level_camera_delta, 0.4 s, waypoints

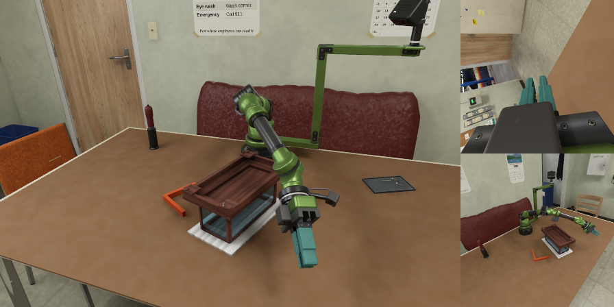R 139 481 493, 6 52 -85, -27 83 49, 10. Camera 625, -1 43 90, 100 3 0

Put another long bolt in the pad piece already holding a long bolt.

R639536547528516481500
